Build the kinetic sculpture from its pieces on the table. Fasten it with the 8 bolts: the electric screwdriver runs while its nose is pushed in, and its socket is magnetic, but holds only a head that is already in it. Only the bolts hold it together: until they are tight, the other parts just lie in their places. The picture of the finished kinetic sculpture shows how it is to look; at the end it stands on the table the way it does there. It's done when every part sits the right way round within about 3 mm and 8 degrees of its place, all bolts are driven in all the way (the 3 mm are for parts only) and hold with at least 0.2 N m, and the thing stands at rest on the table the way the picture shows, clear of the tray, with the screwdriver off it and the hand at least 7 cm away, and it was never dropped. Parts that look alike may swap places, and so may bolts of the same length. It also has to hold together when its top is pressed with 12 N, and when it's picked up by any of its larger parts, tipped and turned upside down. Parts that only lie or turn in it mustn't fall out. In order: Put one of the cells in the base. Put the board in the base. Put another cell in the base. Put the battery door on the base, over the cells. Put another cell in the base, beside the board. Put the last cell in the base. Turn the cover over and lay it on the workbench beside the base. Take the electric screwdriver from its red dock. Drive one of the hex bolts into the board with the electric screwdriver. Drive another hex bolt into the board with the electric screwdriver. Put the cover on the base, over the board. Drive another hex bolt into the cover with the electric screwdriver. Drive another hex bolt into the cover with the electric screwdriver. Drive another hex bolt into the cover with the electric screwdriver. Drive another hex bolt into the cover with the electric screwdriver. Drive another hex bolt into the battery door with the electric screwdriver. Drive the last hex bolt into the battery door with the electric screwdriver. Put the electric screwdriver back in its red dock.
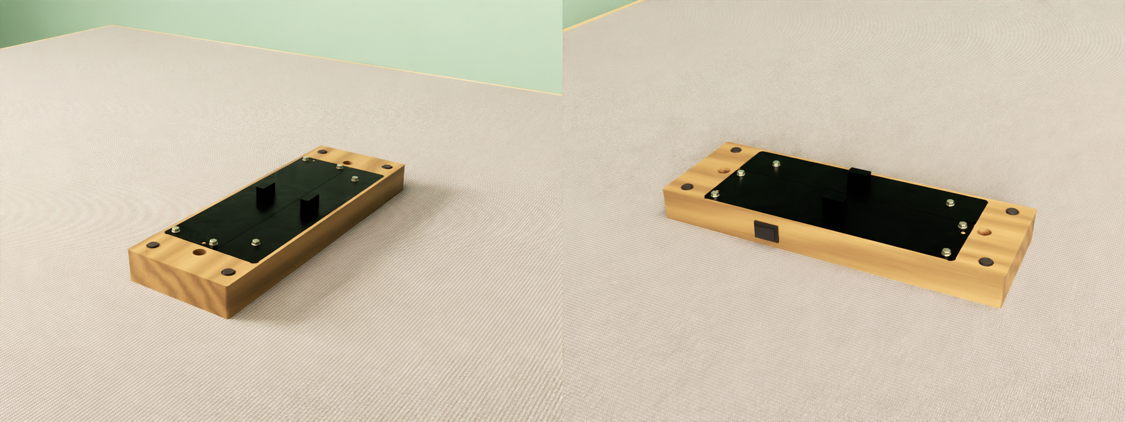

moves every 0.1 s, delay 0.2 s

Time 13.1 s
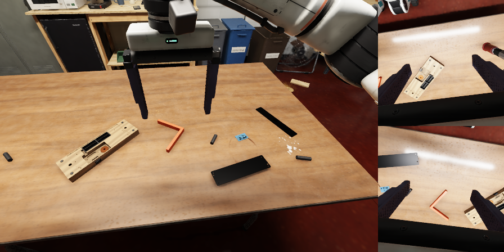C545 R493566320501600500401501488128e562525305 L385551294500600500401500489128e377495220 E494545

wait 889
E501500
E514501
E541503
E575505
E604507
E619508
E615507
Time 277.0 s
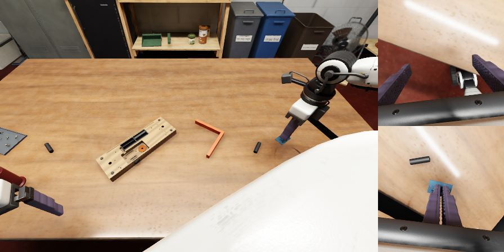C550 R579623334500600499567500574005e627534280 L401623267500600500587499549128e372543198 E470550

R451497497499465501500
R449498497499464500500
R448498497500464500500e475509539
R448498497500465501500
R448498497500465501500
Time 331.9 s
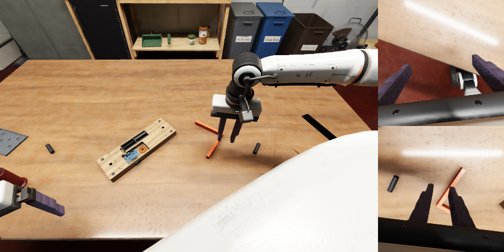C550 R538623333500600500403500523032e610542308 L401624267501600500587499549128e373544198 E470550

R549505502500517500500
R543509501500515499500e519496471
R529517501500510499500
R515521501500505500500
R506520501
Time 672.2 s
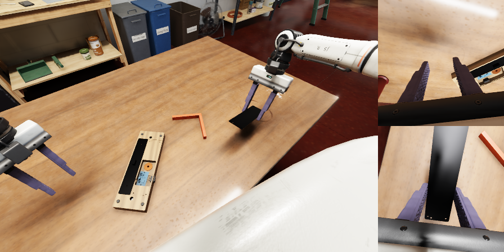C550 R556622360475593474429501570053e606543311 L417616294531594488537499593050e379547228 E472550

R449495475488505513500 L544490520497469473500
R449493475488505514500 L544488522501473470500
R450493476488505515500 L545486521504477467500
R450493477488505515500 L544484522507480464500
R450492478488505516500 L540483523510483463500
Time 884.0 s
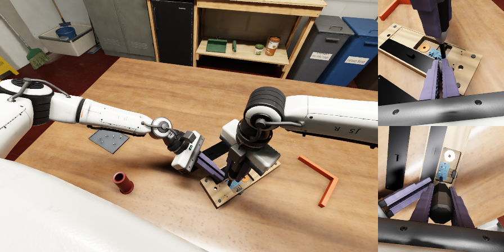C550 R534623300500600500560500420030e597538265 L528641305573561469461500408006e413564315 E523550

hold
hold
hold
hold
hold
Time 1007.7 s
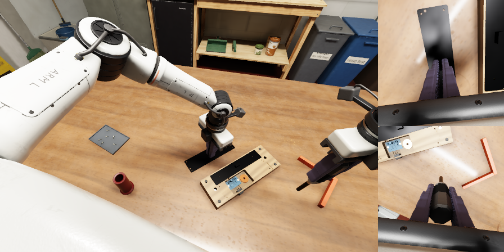C550 R584606290500600500599500514030e626533228 L522648333500600500551500414007e460539323 E523550

R537499475 L502463495500512500500
R535497475 L505471490500527500500
R527497481 L506484488500537500500
R517497487 L506494488499541500500
R508498493 L506499487499541501500
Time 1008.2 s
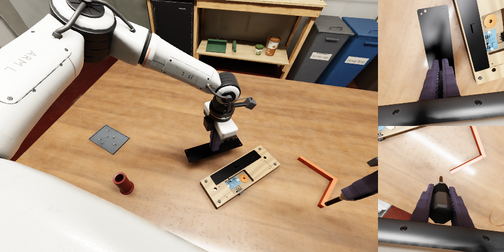C550 R601606279499600501599501514030e630535209 L523633330501600500519500402007e457530323 E523550

L507500487500541500500
L507500487500542500500
R500499500 L506499487500542500500
L506499487500542500500
L506499488500542500500e506499499
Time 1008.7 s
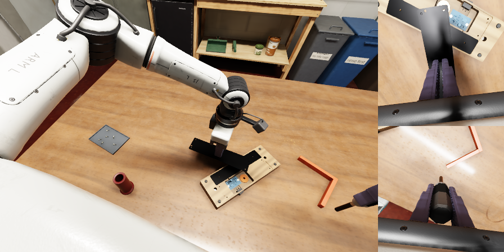C550 R603605277500600500599500514030e631535207 L527633323500600500443500418007e459532323 E523550

L507499488499542500500
L507500487500541500500
L506501487500541500500
L506499487500542500500
L507500487500542500500
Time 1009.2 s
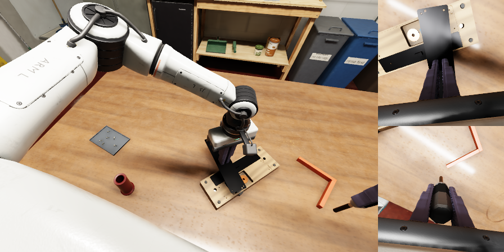C550 R603607277500600500599500514030e631535207 L531634316500600500402500482007e463534322 E523550

L507501486500542500500
L507501486500542500500
L507501486500542500500
L507501488500539500500
L506501490500535500500
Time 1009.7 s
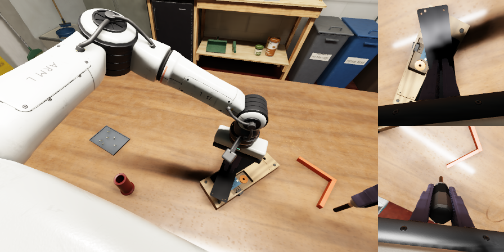C550 R603607277500600500599500514030e631535207 L534635309500600500418500558007e467536321 E523550

L504503492500527500500
L502505495500516500500
L501504498500507500500
hold
L500500500
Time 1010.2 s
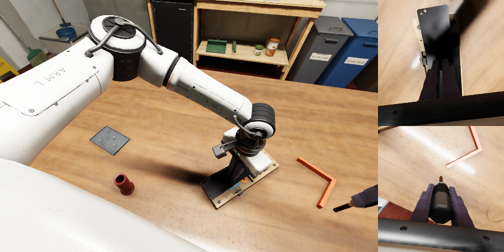C550 R603607277500600500599500514030e631535207 L536636305500600500449500586007e469538320 E523550

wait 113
L502500500
L508502502501501501500
L516505504503501501500
L524507506505500502500
L527508507506499503500
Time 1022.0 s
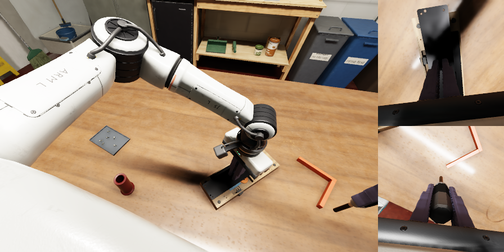C550 R603607277500600500599500514030e631535207 L539637306499600501450499587007e473539318 E523550

L522509505507500503500
L514510503508500503500
L506510501507500502500
L502508500505500501500
L500505500
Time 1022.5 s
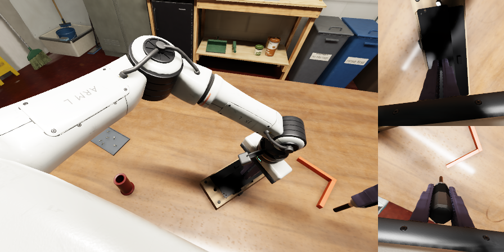C550 R603607277500600500599500514030e631535207 L550642308494599513450486585007e487543310 E523550

L500503500
L500502500500500500500
hold
L500501499
L499501499
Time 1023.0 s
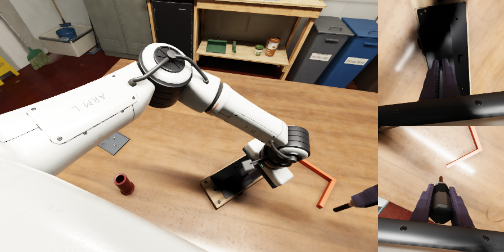C550 R603607277500600500599500514030e631535207 L550644308492598516450482585007e489544309 E523550

L498501498
L498501499
hold
hold
L499501500500500500500
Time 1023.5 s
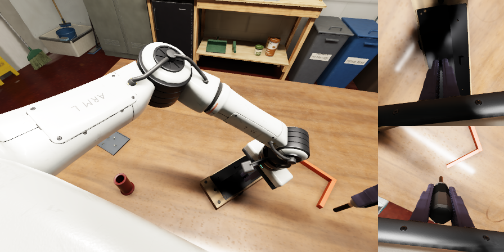C550 R603607277500600500599500514030e631535207 L549644307492598516450483585007e488544309 E523550

L499502500500500501500
L499502500
L499502499499501501500
L500502499
L501502498
L502502497500500501500
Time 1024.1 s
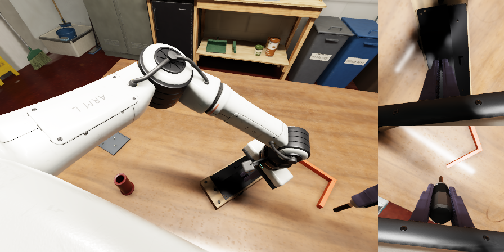C550 R603607277500600500599500514030e631535207 L549645308492599515450483585007e489545309 E523550

hold
hold
L501502498498500500500
L501503499496500498500
L500504499493500497500
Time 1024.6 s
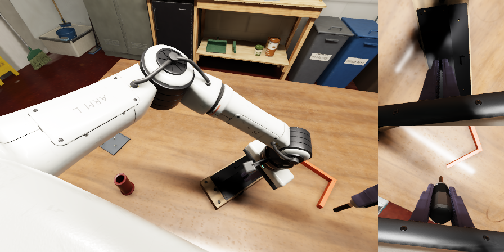C550 R603607277500600500599500514030e631535207 L550645307491598515450482585007e489545309 E523550

L500504499492500496500
L500504500493500496500
L500503500495500497500
L500503500496500498500
L500503500
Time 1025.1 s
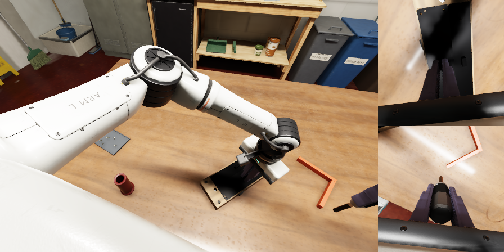C550 R603607277500600500599500514030e631535207 L550645307498600503449496586007e483547313 E523550

L500503500499500500500
L500503500499500500500
hold
hold
hold
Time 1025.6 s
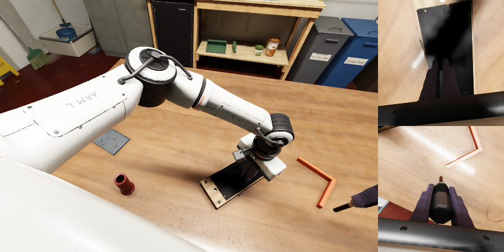C550 R603607277500600500599500514030e631535207 L550646307500600500449500586007e482548314 E523550

hold
hold
hold
hold
hold
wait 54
